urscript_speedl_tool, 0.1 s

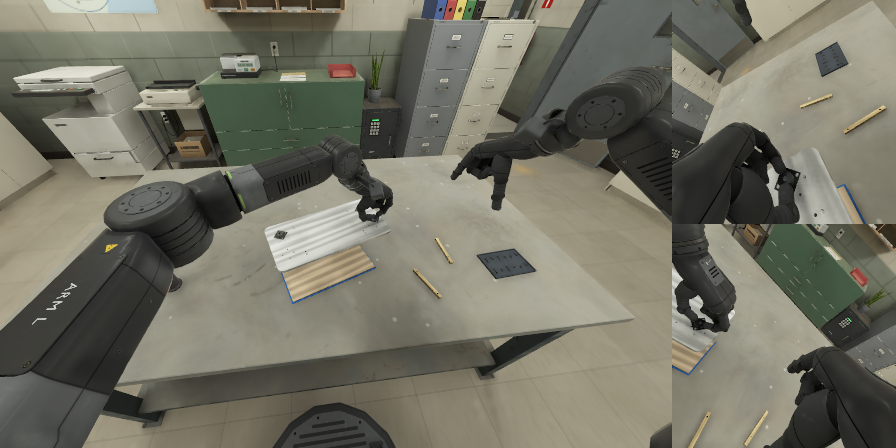R 302 280 407, 0 100 0, -37 -1 93, 71, tips 15 -12 123, 15 105 124, 6 43 74, -10 40 66, -21 39 60. L 102 402 446, -1 100 -1, -86 -1 -51, 5, tips 17 -32 107, 18 -60 108, 7 -45 63, -10 -43 56, -22 -42 51. Base. Head -7 40. Camera 1371, 0 69 72, 100 0 0

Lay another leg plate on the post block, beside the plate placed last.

speedl(in_tool([0.000, 0.000, 0.000, 0.00, 0.00, 0.00]), a=5) # right
rq_move(65) # right
set_thumb([0.000, 0.000, 0.000]) # right
set_index([0.000, 0.000, 0.000]) # right
set_middle([0.000, 0.000, 0.000]) # right
set_ring([0.000, 0.000, 0.000]) # right
set_little([0.000, 0.000, 0.000]) # right
speedl(in_tool([0.004, -0.003, 0.039, 0.00, 0.00, 0.00]), a=5) # left
rq_move(255) # left
set_thumb([0.000, 0.000, 0.000]) # left
set_index([0.000, 0.000, 0.000]) # left
set_middle([0.000, 0.000, 0.000]) # left
set_ring([0.000, 0.000, 0.000]) # left
set_little([0.000, 0.000, 0.000]) # left
set_base([0.000, 0.000, 0.00])
set_head([0.00, 0.00])
